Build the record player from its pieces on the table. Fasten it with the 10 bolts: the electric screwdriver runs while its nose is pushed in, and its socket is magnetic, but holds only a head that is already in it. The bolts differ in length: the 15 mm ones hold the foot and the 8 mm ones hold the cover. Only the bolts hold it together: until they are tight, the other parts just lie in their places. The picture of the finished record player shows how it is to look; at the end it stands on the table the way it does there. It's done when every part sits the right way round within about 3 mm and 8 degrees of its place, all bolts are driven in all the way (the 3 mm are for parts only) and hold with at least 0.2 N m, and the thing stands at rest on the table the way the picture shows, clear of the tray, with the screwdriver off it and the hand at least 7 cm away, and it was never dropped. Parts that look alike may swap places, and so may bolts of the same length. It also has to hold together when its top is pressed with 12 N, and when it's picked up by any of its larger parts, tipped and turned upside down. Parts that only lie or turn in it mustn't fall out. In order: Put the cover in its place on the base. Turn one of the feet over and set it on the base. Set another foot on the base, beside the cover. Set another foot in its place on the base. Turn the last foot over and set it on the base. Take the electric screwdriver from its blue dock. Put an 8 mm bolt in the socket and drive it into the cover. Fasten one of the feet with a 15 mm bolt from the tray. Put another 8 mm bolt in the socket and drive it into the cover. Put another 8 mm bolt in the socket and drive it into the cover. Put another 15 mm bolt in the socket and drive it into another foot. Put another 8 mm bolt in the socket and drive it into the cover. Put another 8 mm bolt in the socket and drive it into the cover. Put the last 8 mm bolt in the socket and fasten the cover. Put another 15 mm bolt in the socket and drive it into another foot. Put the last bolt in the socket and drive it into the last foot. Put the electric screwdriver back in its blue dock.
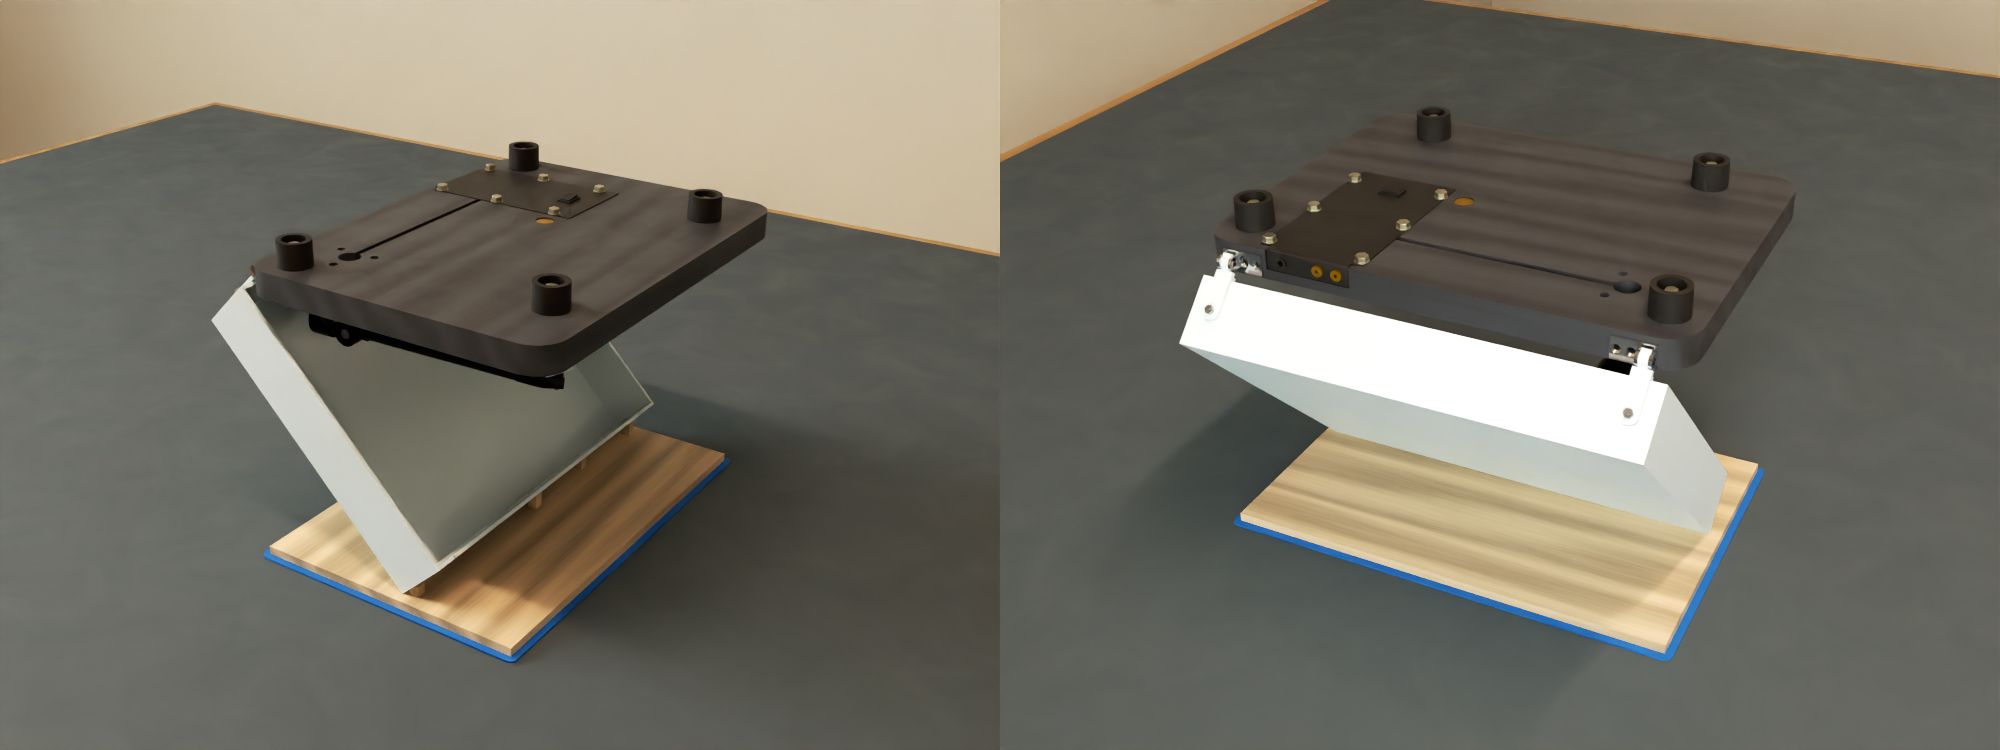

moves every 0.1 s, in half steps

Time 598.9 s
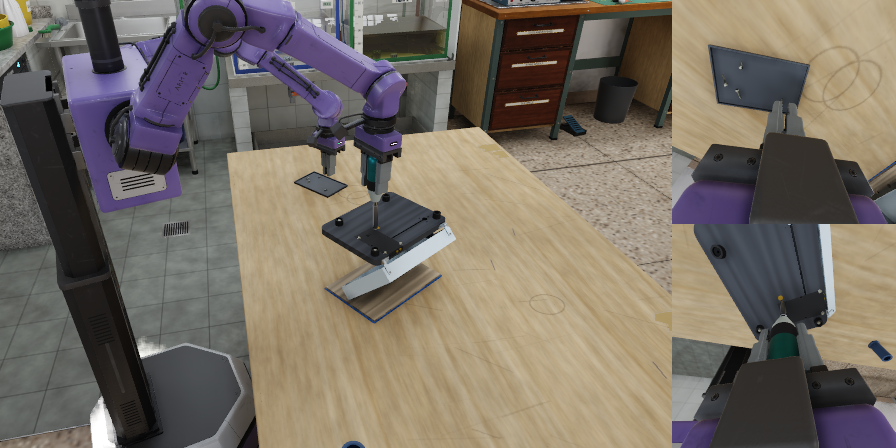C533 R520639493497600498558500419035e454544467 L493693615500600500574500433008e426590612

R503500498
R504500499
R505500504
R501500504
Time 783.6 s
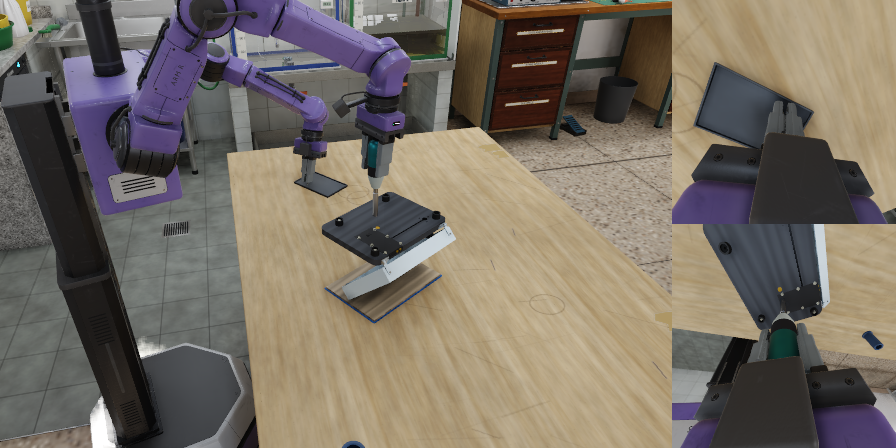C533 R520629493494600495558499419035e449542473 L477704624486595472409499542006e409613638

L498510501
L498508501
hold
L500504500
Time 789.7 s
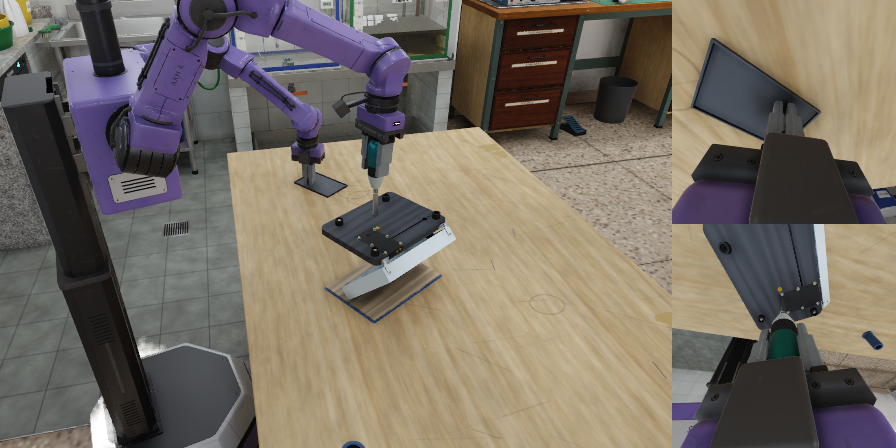C533 R520629493494600495558499419035e449542473 L479706626500600500404499529006e411603637

L499504498
hold
L499504498
L500500500
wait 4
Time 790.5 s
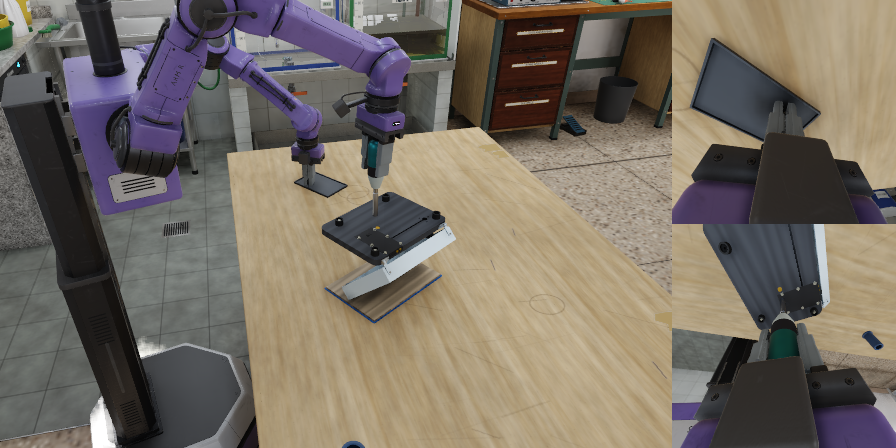C533 R520629493494600495558499419035e449542473 L479706626500600500404499529006e411603637

hold
hold
hold
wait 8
L498500501500500500495
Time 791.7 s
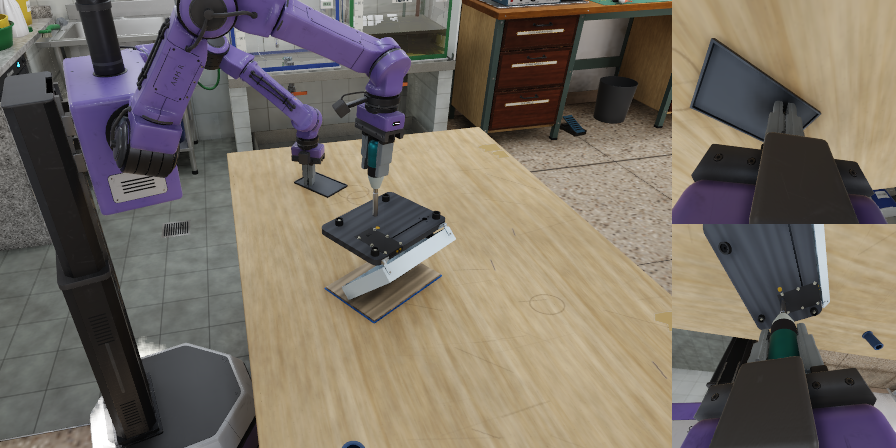C533 R520629493494600495558499419035e449542473 L479706626500600500404499529006e411604637

hold
hold
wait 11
R497496502 L499498498
R491496511 L499492498
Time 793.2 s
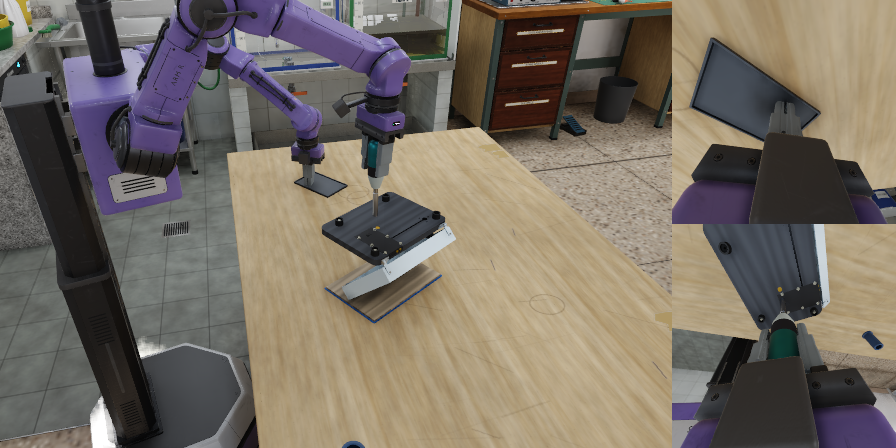C533 R520629493494600495558499419035e449542473 L479706626500600500404499528002e411603637

R480494524 L499484498500498500500
R463490545 L499468498500494500500
R447486565 L498458494498486501500
R429480587 L495450489496472501500
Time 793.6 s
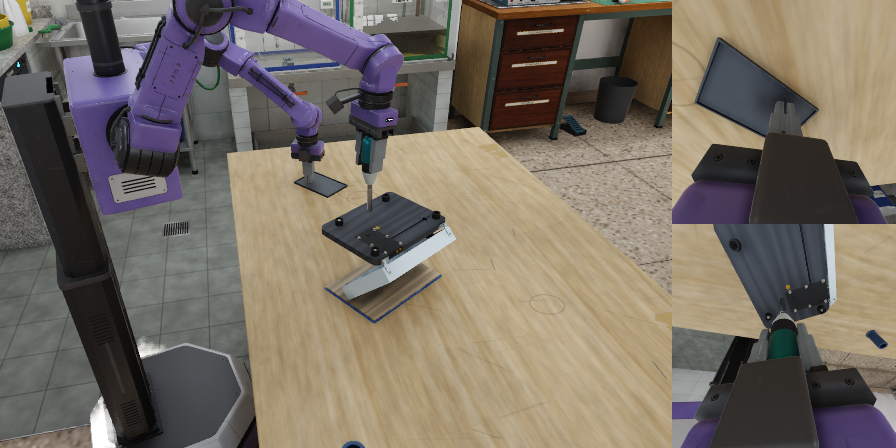C533 R516629499494600495558499419035e446541475 L479703625500600500403500526002e410601637

R419476601 L491450480493456500500
R415476609 L489452473488440501500
R414476615 L487458467485426503500
R412476613 L485462464481420504500e482470510
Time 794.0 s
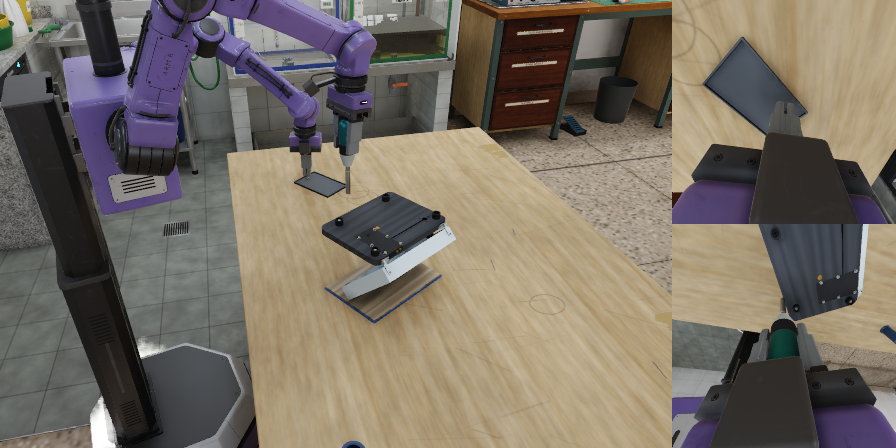C533 R504625514495600495558499419035e438538482 L477696622500600496400500500002e408594638

R411476614 L485466460477416506500
R411478614499500503500 L483466461476416507500
R411478614 L483466461472416509500
R412478616e467500540 L483466461472416512500
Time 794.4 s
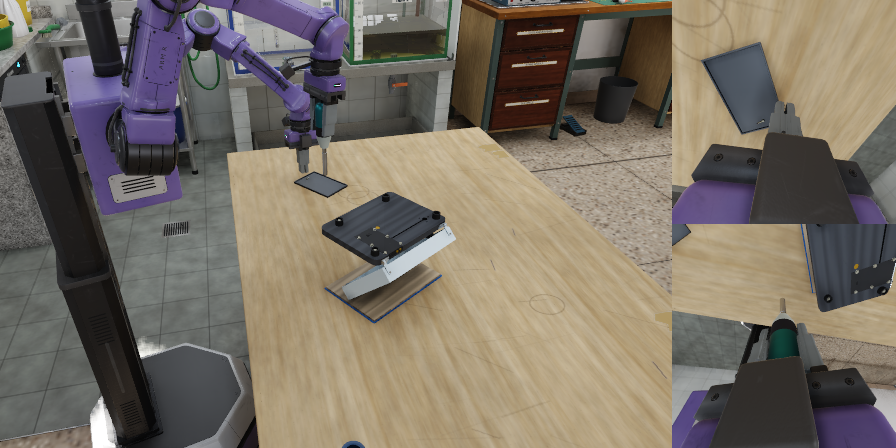C533 R491622531494600494558499419035e431537489 L474691617502599484410495457002e405590640

R414476615e484500523 L485466460469418514500
R412476613e506502508 L486468459468418517500
R411476611e525506498 L486466459467420520500
R413474610e536510500 L486466459464422522500
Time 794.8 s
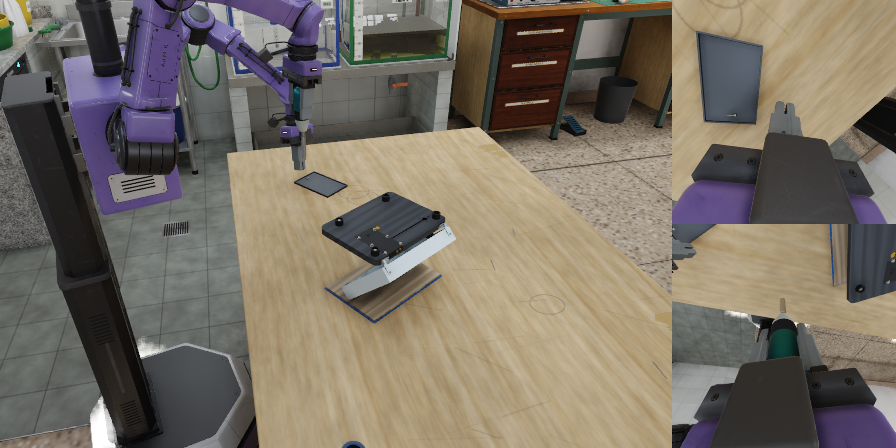C533 R478619549494600493558498419035e429537492 L472686611504595470437479425002e402587641

R415474609e538514510 L486464459464424525500
R423474603e535518522 L486464461461426529500
R432478592e529518529 L486464461461428531500
R447482572 L486464461459428533500
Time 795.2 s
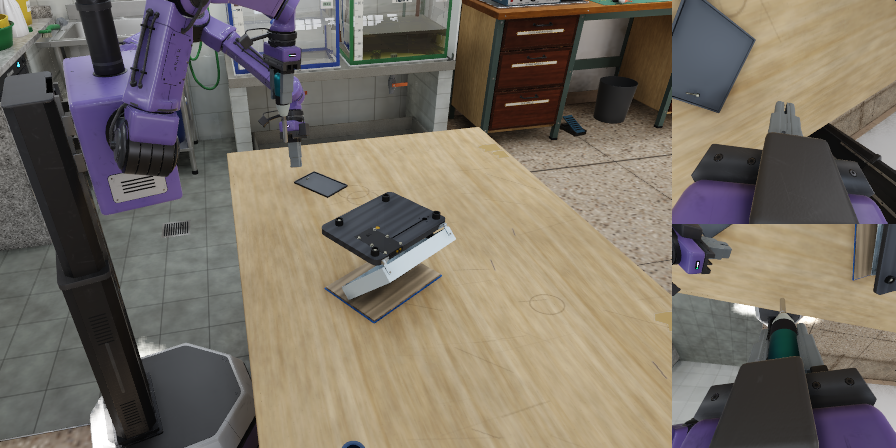C533 R466616564494600493558498419035e435539495 L469681605507589454475457413002e398585644

R463488549 L485464460457430536500
R478492527 L485464457457434539500
L485462457456436542500e474512518
L485462460456440545500
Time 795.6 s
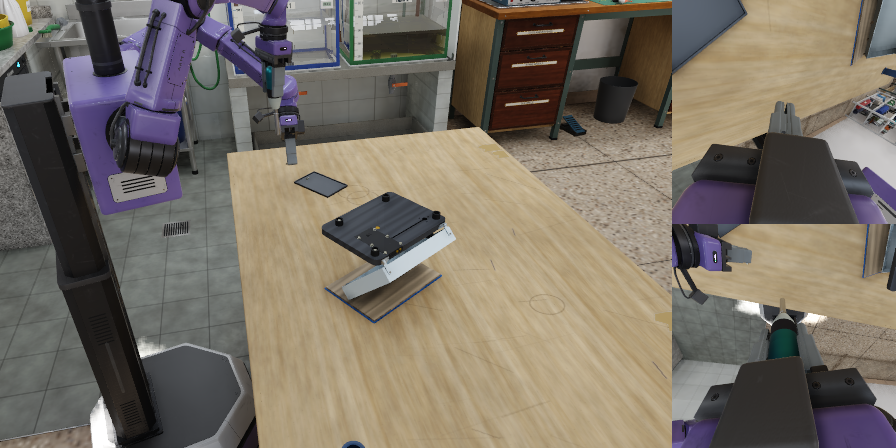C533 R461614571493600494558499419035e435540498 L466676598510578439516438423002e394586646

L486462461452442547500
L485462464452444550500
L487462463450448551500
L487462463450452554500
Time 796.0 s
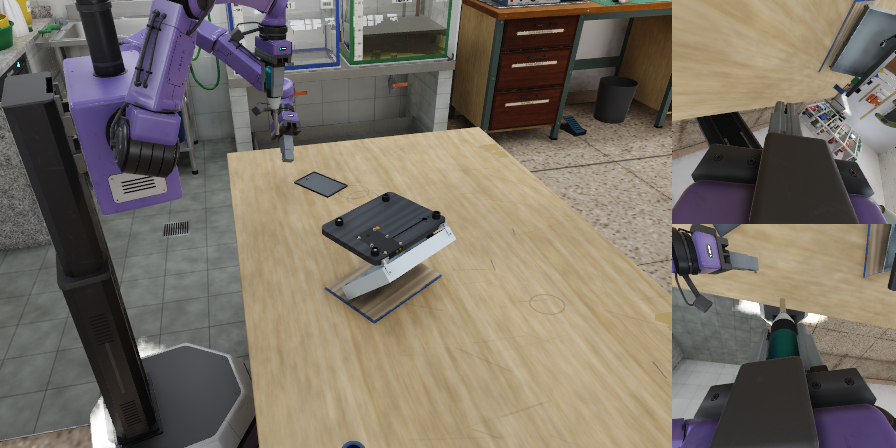C533 R461614571493600494558499419035e435541498 L464670592513564424553431450002e391588648

L489460462449454557500
L487460463448458559500
L487458463447462560500
L484458462448466562500
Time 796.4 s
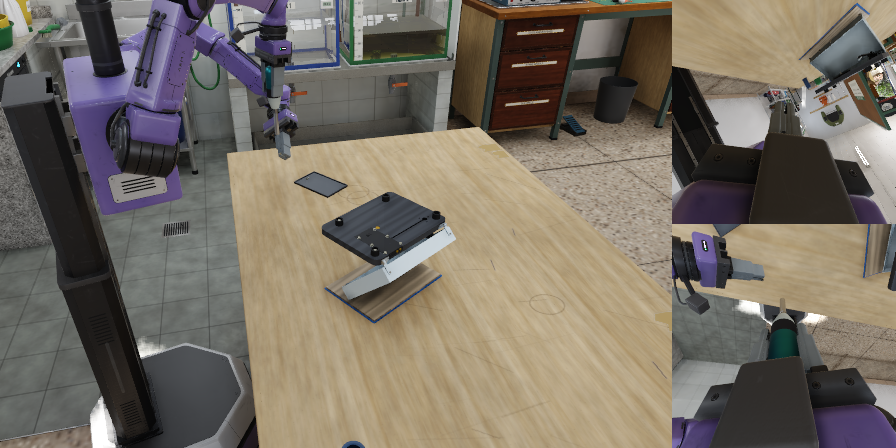C533 R461614571493600494558499419035e435541498 L462664586515547413580443483002e389590650

L486458461446470563500
L487458463446474563500
L487460463446478563500
L489464462450482558500
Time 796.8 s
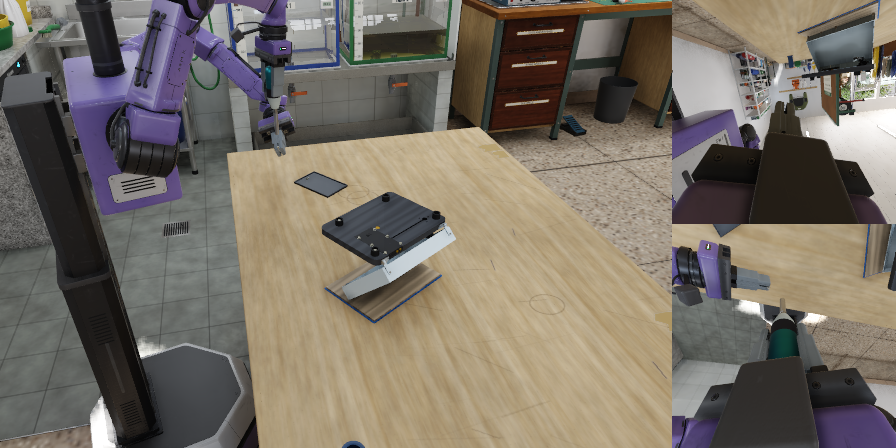C533 R461614571493600494558499419035e435541498 L460657581517526405596472509002e388593651

L490468461458488548500
L493478458469492536500
L499484460480496524500
L502492464
